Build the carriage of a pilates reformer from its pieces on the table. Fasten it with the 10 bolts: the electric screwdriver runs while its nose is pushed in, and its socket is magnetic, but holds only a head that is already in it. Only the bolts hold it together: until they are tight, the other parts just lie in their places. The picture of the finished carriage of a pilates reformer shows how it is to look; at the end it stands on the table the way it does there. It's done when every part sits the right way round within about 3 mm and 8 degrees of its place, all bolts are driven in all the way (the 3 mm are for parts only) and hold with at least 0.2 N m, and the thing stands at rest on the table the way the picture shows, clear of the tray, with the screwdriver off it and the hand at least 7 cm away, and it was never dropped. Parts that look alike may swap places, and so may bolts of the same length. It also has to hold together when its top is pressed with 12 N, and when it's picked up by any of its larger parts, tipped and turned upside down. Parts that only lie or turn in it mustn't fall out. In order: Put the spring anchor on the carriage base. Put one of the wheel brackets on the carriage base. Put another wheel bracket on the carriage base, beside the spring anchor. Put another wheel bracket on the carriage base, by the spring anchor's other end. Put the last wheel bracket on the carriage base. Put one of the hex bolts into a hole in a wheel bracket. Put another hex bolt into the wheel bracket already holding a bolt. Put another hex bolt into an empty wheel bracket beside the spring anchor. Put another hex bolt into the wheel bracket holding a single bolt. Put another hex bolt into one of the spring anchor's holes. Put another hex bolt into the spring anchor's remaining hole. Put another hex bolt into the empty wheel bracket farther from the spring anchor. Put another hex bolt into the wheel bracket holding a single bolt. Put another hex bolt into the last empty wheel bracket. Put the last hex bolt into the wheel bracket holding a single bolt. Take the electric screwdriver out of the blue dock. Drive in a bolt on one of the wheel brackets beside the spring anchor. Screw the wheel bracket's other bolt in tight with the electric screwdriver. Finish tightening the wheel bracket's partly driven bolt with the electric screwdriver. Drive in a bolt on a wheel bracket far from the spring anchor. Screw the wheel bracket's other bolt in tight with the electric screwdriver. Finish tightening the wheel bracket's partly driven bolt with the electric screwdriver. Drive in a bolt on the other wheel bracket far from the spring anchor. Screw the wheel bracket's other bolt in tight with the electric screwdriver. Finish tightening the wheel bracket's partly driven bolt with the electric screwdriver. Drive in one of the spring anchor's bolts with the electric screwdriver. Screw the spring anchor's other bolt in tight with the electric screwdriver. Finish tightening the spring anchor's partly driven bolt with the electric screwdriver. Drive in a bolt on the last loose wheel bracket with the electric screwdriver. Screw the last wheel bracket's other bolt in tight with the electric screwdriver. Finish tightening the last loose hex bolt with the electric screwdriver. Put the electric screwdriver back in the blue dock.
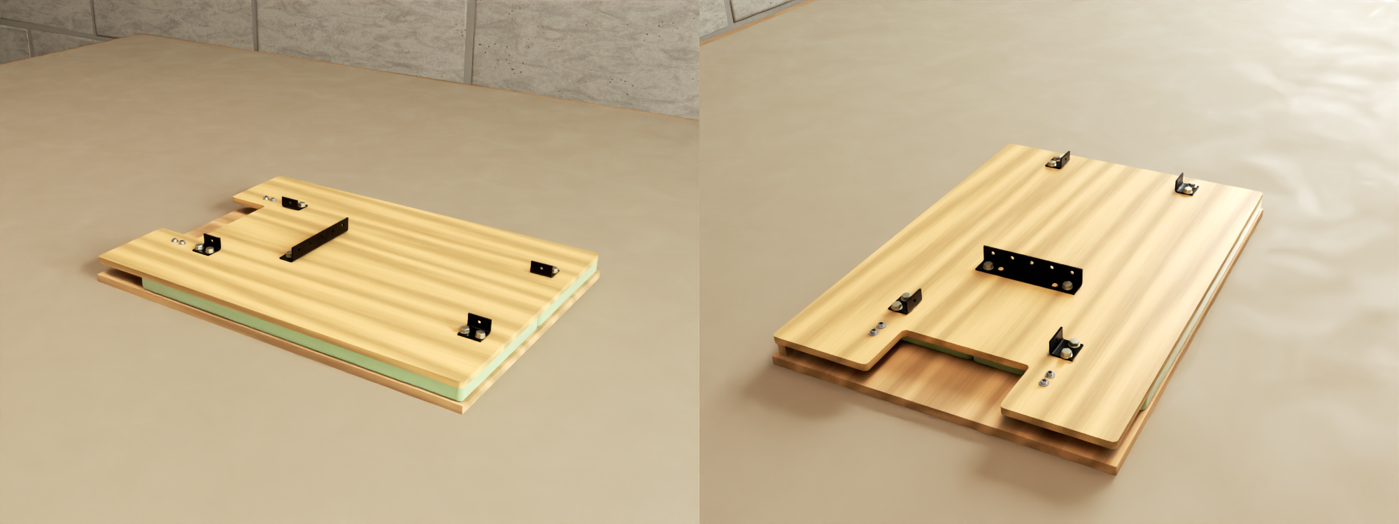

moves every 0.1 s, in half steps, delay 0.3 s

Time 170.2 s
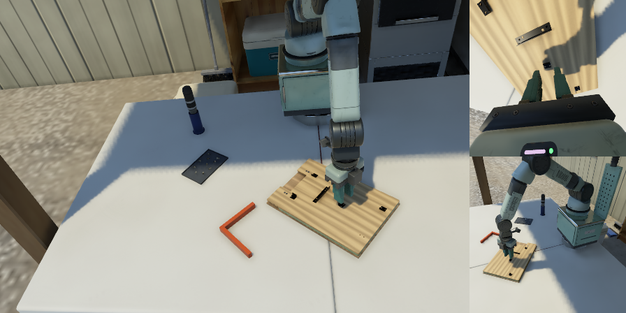C542 R544707426501600499584500554027e545581471

R500498500490568500500
R500498500490566500500
R500498502490566502500
R498498502489566504500
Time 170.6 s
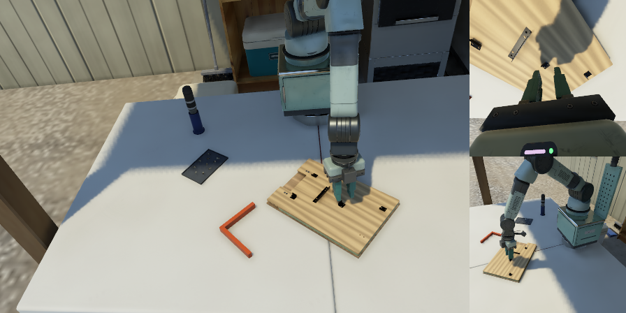C542 R545707426500599490600500503027e551579473

R499500504489564504500
R497500504491564505500
R499500504493554505500
R500500502495536505500e560522516
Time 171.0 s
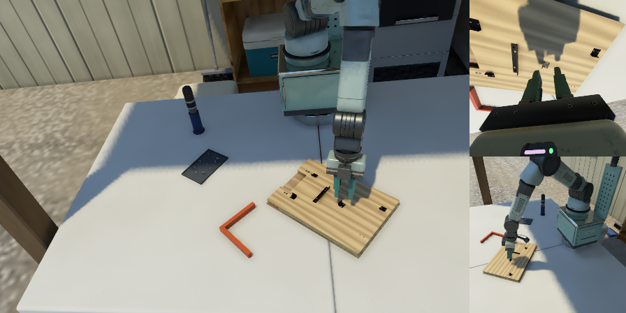C542 R545707426491598484589500453027e564579476

R500500502497520504500
hold
hold
hold
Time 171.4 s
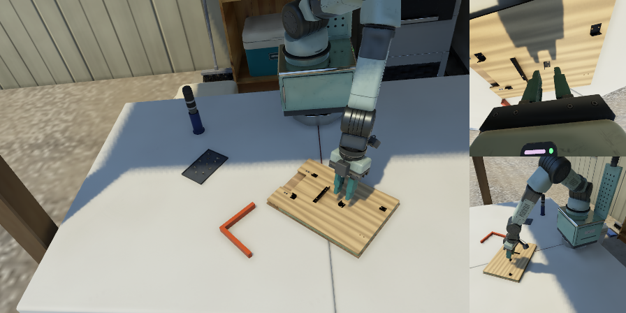C542 R544707427483597484568500427027e574583479

hold
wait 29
R500502500500508500500
R498502500500522500500
R496500499500540500500
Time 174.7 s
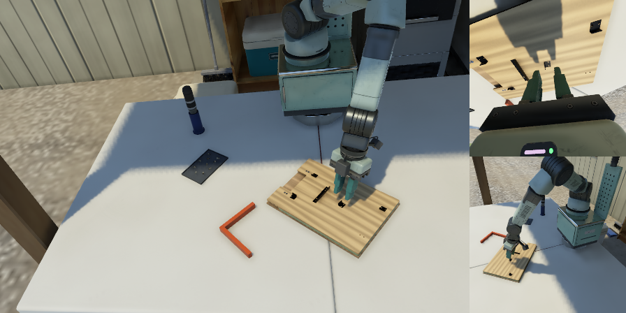C542 R544707427482597484566500425027e576583479

R496500497500560500500
R496500497500570500500
R496500497500572500500
R498500498500574500500
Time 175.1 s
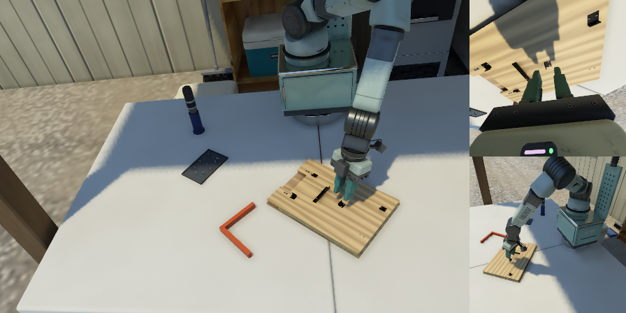C542 R544707427479597488547500412027e584590480

R498500498500574500500
R501500496500572500500
R501502496500572500500
R500502498500572500500
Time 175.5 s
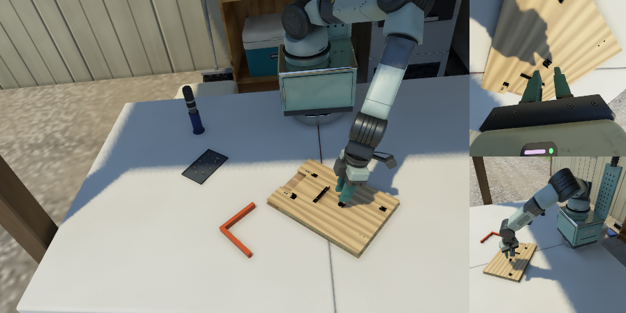C542 R543707427476597500500500400027e590598480

R500500498500574500500e492534485
R501500496500564500500
R499502496500546500500
R498502498500526500500
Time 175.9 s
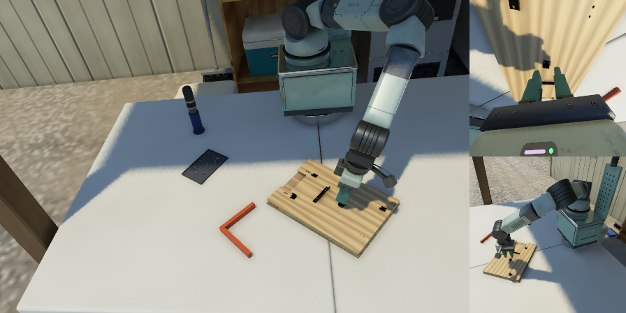C542 R544707426480597513447500415027e590606478

R500502500500510500500
hold
hold
hold
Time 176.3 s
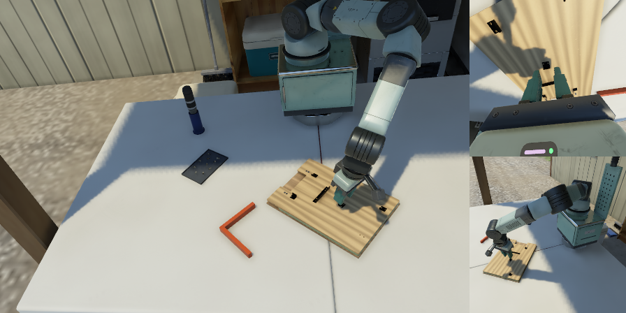C542 R543707425485597519420500439027e588610475

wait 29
R500500500500498500500
R498498498500486500500
R498498498498470498500
R498500498496450497500
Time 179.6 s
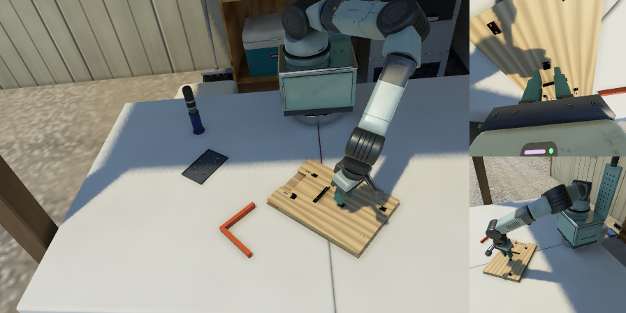C542 R543708425486597519420500440027e588610475

R498500500497434495500
R500500498497426495500e502468510
R498500498497426495500
R500502498499426496500
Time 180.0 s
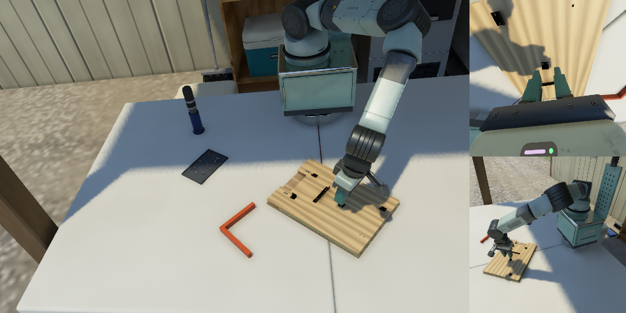C542 R543707425483597514435500424027e588607476

R498500498501426494500
R500500498501424494500
R500500498501424494500
R504500499503426494500
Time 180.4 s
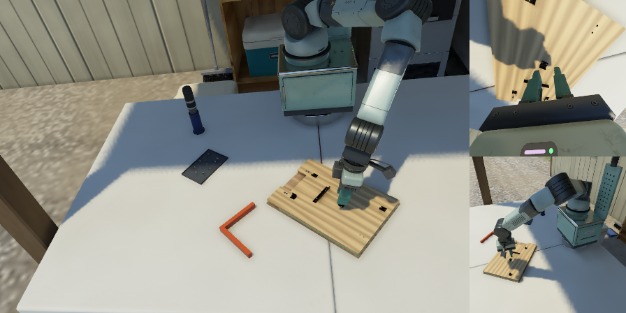C542 R543708424482598502486500401027e587599478

R502498498503424494500e451466490
R502500500503426494500
R502500502505426495500
R504500503505424497500
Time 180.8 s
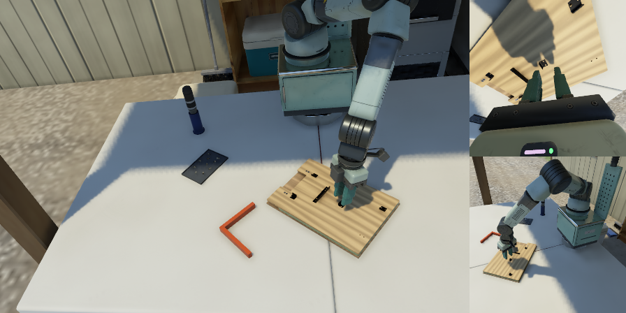C542 R543708424487599494543500410027e577590476

R502500500505424497500
R502500502507424497500
R502498502506426499500
R502500502506422499500
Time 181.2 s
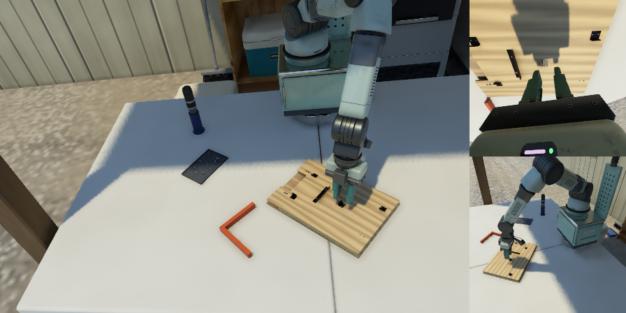C542 R544708424495600492585500448027e566584474

R499502504506424499500
R497500504506422501500
R500498502506426503500e485502496
R500498502506442503500
